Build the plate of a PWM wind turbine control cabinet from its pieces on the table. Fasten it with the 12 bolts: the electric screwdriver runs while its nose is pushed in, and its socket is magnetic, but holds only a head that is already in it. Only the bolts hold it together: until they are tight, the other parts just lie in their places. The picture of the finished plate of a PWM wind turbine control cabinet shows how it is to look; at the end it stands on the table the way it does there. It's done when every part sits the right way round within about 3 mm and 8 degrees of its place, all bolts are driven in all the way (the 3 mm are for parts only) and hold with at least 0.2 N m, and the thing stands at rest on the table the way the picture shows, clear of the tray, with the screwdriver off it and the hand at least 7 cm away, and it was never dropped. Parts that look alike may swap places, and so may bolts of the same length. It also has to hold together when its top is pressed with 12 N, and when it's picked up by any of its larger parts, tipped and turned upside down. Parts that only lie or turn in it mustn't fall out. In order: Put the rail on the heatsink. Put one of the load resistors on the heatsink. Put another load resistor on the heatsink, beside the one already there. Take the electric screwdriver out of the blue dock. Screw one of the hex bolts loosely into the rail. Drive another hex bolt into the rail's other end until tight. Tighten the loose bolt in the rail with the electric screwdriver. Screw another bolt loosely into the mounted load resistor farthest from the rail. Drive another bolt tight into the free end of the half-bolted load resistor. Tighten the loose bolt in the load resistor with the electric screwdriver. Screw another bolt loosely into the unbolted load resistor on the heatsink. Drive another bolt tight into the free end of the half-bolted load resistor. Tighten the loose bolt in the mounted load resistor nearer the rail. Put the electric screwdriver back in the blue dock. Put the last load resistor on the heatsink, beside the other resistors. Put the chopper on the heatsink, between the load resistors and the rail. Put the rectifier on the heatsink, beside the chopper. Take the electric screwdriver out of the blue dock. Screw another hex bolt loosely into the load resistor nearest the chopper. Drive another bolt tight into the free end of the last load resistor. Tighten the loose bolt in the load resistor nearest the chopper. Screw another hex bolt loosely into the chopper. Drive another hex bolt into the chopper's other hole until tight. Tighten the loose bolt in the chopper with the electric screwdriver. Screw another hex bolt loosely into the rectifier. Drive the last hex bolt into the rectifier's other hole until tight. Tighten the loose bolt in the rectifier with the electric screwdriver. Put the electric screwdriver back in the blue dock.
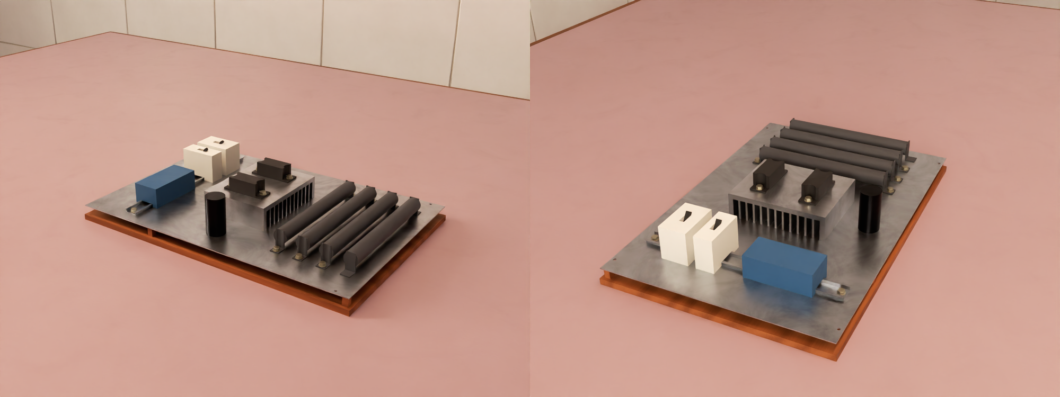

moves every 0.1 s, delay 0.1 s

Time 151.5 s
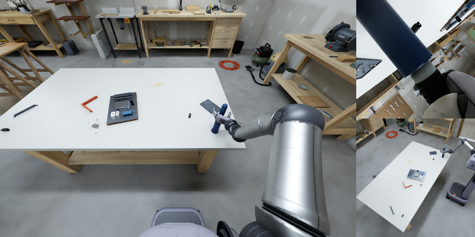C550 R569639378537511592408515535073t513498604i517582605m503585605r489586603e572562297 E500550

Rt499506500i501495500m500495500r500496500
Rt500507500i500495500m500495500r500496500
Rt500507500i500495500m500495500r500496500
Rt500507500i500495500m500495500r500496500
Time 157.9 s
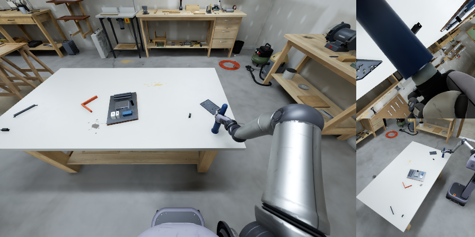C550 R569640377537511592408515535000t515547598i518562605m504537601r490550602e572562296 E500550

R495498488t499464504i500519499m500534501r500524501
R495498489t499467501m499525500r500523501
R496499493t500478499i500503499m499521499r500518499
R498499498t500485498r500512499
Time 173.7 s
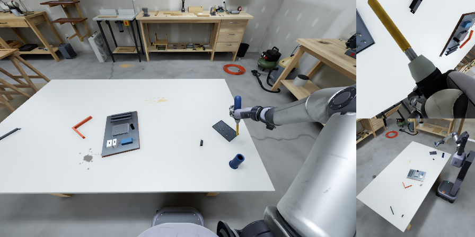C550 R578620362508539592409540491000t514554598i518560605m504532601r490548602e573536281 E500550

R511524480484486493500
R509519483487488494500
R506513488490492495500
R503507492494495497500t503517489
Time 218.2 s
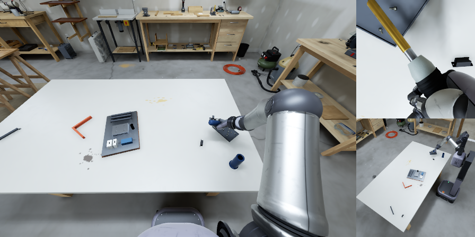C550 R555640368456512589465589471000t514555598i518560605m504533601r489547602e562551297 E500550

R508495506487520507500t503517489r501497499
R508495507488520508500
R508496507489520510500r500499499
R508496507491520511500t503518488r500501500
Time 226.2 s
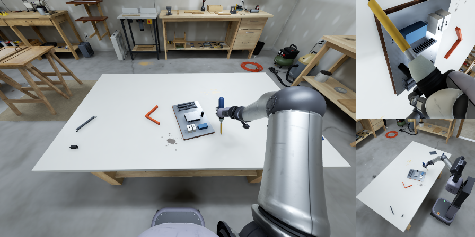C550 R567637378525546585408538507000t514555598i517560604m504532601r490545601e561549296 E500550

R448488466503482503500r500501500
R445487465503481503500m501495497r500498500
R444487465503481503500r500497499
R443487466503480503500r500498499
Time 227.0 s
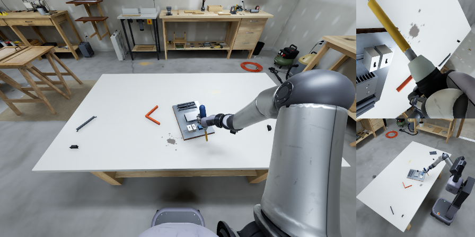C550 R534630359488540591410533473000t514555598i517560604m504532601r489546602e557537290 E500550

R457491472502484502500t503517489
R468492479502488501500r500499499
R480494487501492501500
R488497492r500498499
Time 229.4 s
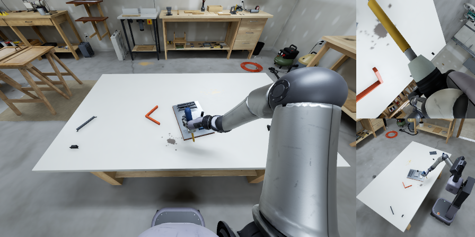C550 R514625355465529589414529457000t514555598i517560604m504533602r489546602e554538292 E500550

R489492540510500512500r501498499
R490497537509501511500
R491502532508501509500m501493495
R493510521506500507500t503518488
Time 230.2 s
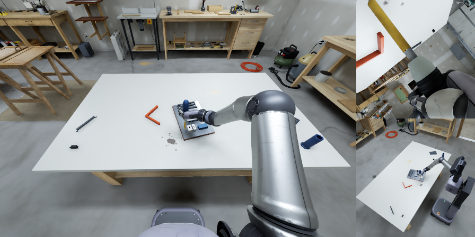C550 R509627374461508592410519461000t514555598i517560604m504532601r490544601e554556301 E500550

R499510498m501493496
R499504499
hold
hold
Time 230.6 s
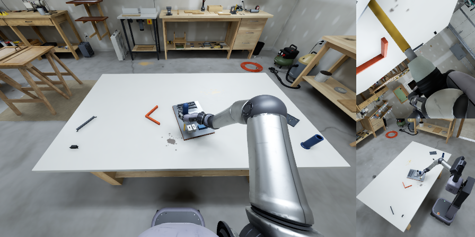C550 R509632374461508592410519461000t514555598i517560604m504533602r490544601e554560302 E500550

hold
Rr499501501
Rm501493495
hold
Rm501493496r500501501
Rm501494497r500502501
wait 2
Rr500500499
Rt502517489r500499499
Rr500498499
Rr501496499
Rr501497499
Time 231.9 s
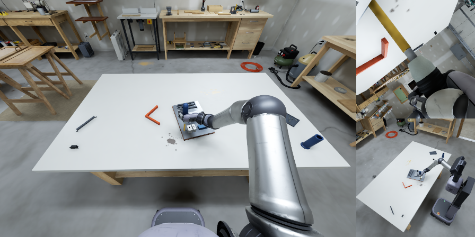C550 R509632374462508592410519461000t514555598i517560604m504533602r489546602e554560302 E500550

Rt503518488r500501500
Rr499503501
hold
Rr500499500
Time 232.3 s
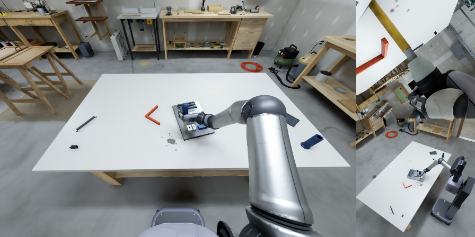C550 R509632374462508592410519461000t514555598i517560604m504533602r490546601e554560302 E500550

Rt502517489i500493499
hold
Rr500501500
Rt502518488
hold
Rr500499500
Rr500497499
hold
Rr500501500
Rt503517488m501493495r500503501
R499499499
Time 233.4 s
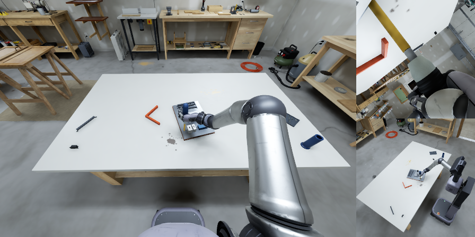C550 R509632374462508592410519461000t514555598i518560604m504533602r490544601e554560302 E500550

R499500499m501493496r500499500
Rt502515490m501495497r500497499
R499500499
Rm501494496r500501500
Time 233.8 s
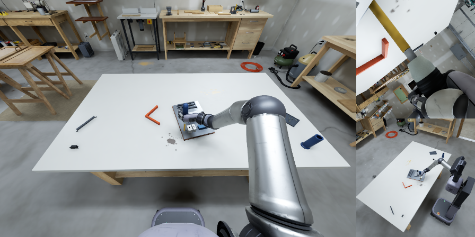C550 R509632374462508592410519461000t514556597i518561604m504532601r489545601e554560302 E500550

Ri499492499r500503501
R499499498t502516490r500502501
Ri499493499m501495497r500498499
hold
Rt503518488r500499500
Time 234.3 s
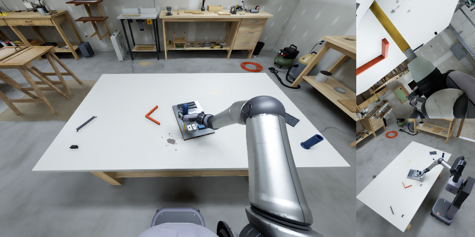C550 R509633374462508592410519461000t514554599i517560605m504532601r489545601e554560302 E500550

Rr500501501
Rr500502501
R499499499r500502501
hold
R498500499r500499500
R498501499m501495498r500499499
R499501499
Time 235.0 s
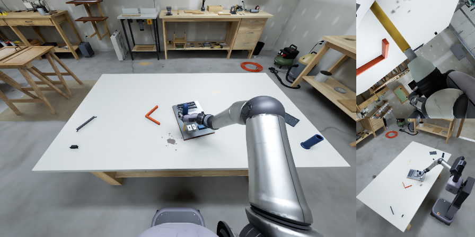C550 R509633374462508592410519461000t514555598i517561605m504532601r489546602e554561302 E500550

R499501499r500501500
R500501498m501494496r500499500
Rt502516489r501498499
hold
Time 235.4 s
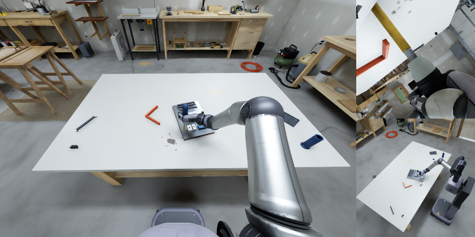C550 R509634374462507592410519461000t514555598i517561605m504533601r489546602e554561303 E500550

Rr500501500
Ri500492499r500500501
hold
Rm501495497r500499500
Rr500502500
hold
R499500500t502515490r500501500
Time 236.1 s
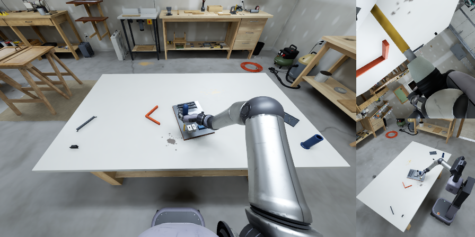C550 R509634374462508592410519461000t514556597i517561605m504532601r490546601e554561303 E500550

R499499500m501495498r500497499
R499498499
R499497499
R499495499m501494496r500502501
Rm501493495r500503501
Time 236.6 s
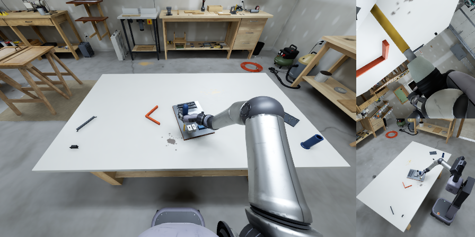C550 R509634374462508592410519461000t514556597i517561605m504533602r490544601e554561302 E500550

hold
Rm501495497r499500500
R498498499t502515491r500497499
R498500499
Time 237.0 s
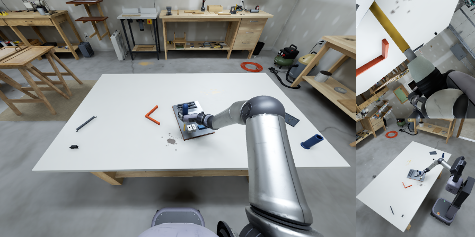C550 R509633374462508592410519461000t514556597i517561605m504532601r489546602e554560302 E500550

R498501499t503516490r501500500
R498501499t503518488r500503501
R499501499
Rr499500500
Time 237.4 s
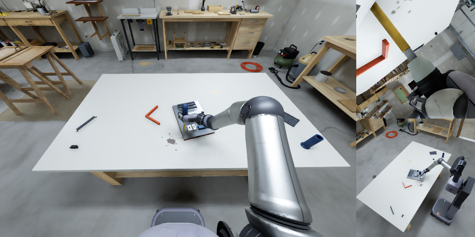C550 R508633374462508592410519461000t514555598i517560605m504532601r490546602e554561302 E500550

Rt502516490m501496498r500497499
hold
Rt502516489m501495497r501500500
Rt503518488r500503501
hold
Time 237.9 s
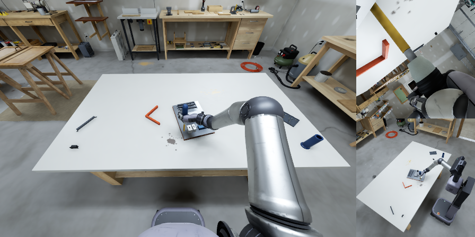C550 R508634374462508592410519461000t514555598i517560605m504532601r490545601e553561303 E500550

Rt503516490r499500500
Rm501495498r500497499
hold
R499498499t503517488r501500500
R499497499t503518488m501494496r500503501
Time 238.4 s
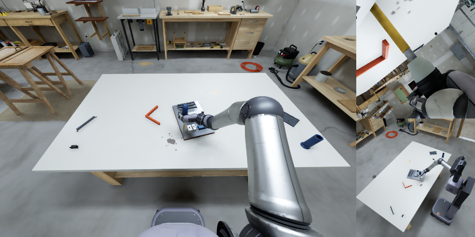C550 R508634374462508592410519461000t514554599i517560605m504533602r490544601e553561303 E500550

R499496499e504499499
R499495499t502515490r499500500
Rm501495497r500497499
R500496499m501496498
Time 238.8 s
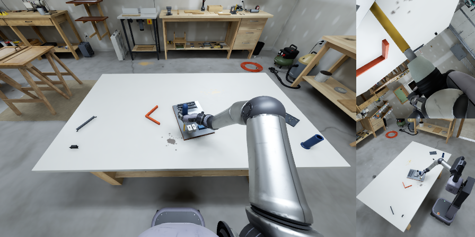C550 R508633374462508592410519461000t514555598i517560605m504532601r489547602e554561302 E500550

Rr501499499
Ri500492498m501495497r500502501
R500499499
R500500499r499500500
R500501499t502515491i500493499r500499499
R499501499m501495498
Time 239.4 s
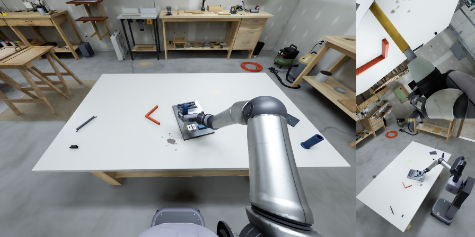C550 R509633374462508592410519461000t514556598i517560604m504532601r490546602e555561302 E500550

R499501499r501499500
Rt503517489m501495497r500499500
Rt503518488m501494496
Rr500501500
Rr500502501
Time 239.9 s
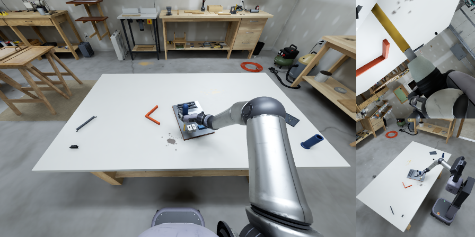C550 R509633374462508592410519461000t514555598i518560605m504532601r490545601e555561302 E500550

Rt502516490
Rr500499500
Rr500499499
hold
Rt503517488
Rt503518488r500499500
R499498499t503517489
R499497499t502515491m501495498r500498499
R500496499t502515490m501495497r500501500
Rt502517489r500502501
Rm501494496r500501501
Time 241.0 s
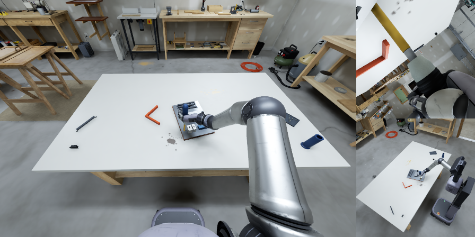C550 R509633374462508592410519461000t514554599i518560605m504533602r490544601e555561302 E500550

R499497498t502516490r500499500
R498498498
R498499498r500501500
R498501498t503517489m501495498
hold
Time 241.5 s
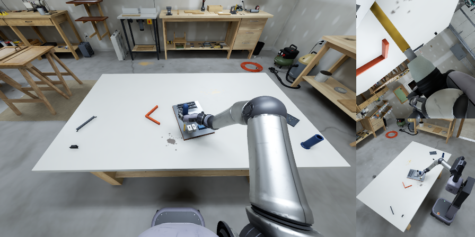C550 R509633374462508592410519461000t514554599i518560605m504532601r490545601e555561302 E500550

R499501499r500499499
Rt502516489r500497499
Rm501494496
Rt502515490
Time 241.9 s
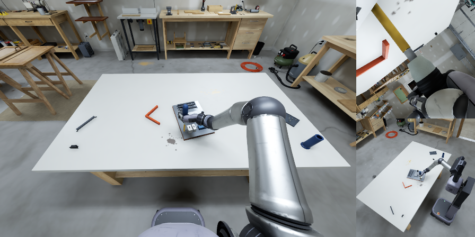C550 R509634373462508592410519461000t514555598i518560605m504533603r490545601e555561302 E500550

Rm501493496r500502501
Rm501494496r500503501
hold
Rm501495497r500499500
Rt502514491r500497499
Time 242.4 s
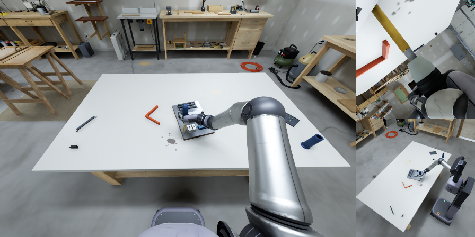C550 R509634374462508592410519461000t514556597i518560605m504532601r490546602e554561302 E500550

hold
Rm501495497r500502500
Rt502515491r500504501
Rr500503501
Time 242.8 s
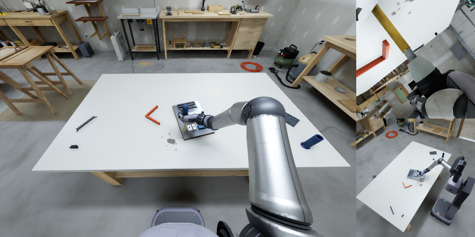C550 R509634373462508592410519461000t514555598i518560605m504532601r490545601e554561302 E500550

Rr500497499
Rt502517489
R499499498
R499500498t503517488r500501501
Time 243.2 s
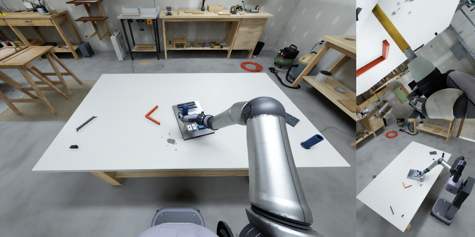C550 R509634374462508592410519461000t514554599i518560605m504532601r490544601e554561302 E500550

Rt503516489r500503502
hold
R499499498t502514491r500502501
Rr500501500
hold
R499498499t502514491r500500499
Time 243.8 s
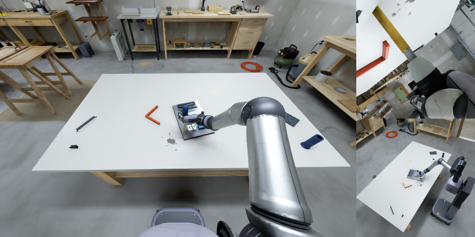C550 R509634373462508592410519461000t514555598i518560605m504532601r490547602e555562302 E500550

Rr500498499
R500498500r500497499
Rr500497499
Rr500499500
Rr500502501
Ri499492498r500503501
hold
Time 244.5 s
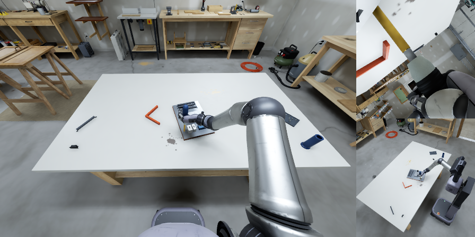C550 R509634373462508592410519461000t514555598i518560605m504532601r489545602e555562302 E500550

Rr500500499
Ri500493499r500498499
Rr501497499
hold
hold
Rr500501500
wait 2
Rr500498499
R499499498r500498499
hold
R498500498r500501501
R498500499
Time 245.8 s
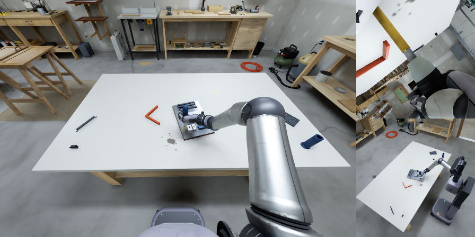C550 R509634373462508592410519461000t514555598i518560605m504532601r490543600e555562302 E500550

R498500499
hold
hold
hold
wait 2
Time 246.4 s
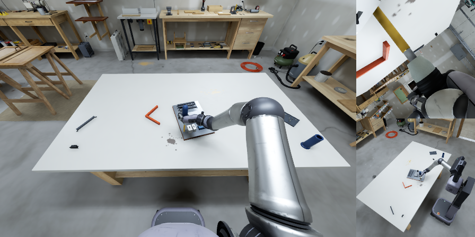C550 R509635373462508592410519461000t514554599i518560604m504532601r490545601e554562303 E500550

Rt502514492
hold
Rt503515491
Rt503517489
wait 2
R500500499t503515490
hold
Rt502515491r500499500
R499500499t502514491
hold
Rt503516490r499501500
Rt503515491r499502500
hold
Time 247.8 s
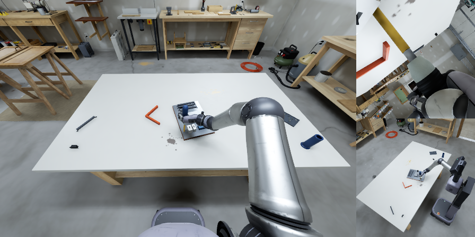C550 R509635373462508592410519461000t514555598i518560605m504532601r490545601e554562303 E500550

Rr500499499
Rt503516490
Rt503517489r501498499
Rr500499500
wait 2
Rr500501501
Rr500502501
Rt503515490
hold
Rr500499500
Rt502514491
hold
Rr500502500
R499499500
R500498500
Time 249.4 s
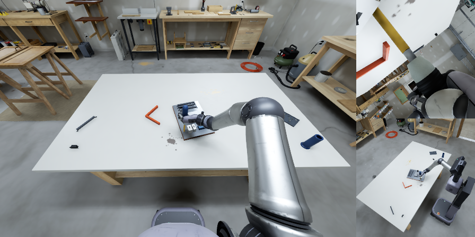C550 R509635373462508592410519461000t514555598i518560605m504532601r489546601e554562303 E500550

R500497500r501497499
R500497499
R500496498
Rr500499500
R500497498r499501501
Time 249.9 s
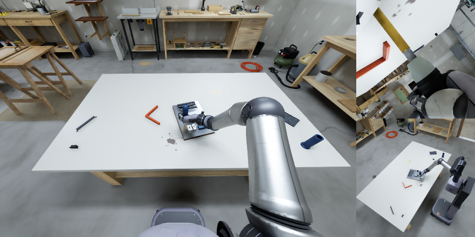C550 R509634373462508592410519461000t514555598i518560605m504532601r490544601e554562302 E500550

R500498498i499492498r499502501
Rr499503501
R499499499
Ri500493499r501500500
hold
Rr500498499
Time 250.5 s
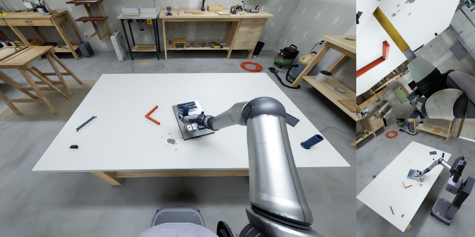C550 R509634373462508592410519461000t514555598i517560604m504532601r490546602e555561302 E500550

Rr500498499
hold
Rt503514492
Rr500501500
Rt503515491
Rt503517489
Rm501496498r500498499
hold
Rt502515490
Rm501494497
Rr500501501
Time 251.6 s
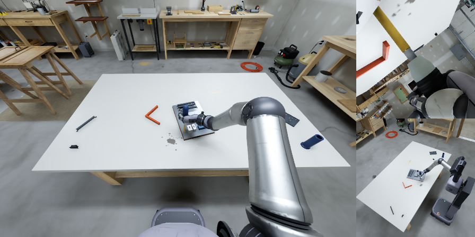C550 R509634373462508592410519461000t514555598i518560605m504533602r490544600e555561302 E500550

Rt502514491
R499499499m501495497
Rt502514492
R498500499
R498500499t502515491r500501500
Rt503517489
R499500498
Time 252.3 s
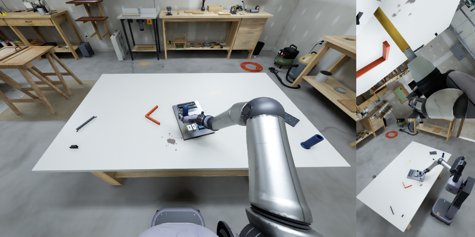C550 R509634373462508592410519461000t514553599i518560605m504532602r490545601e554562302 E500550

Rt502517489r500498499
Rt502515491
hold
Rt503516490m501494496r500500501
Rr500502501
Rt503517489m501495497
Rr500502501
Rr500499500
Rt502515490
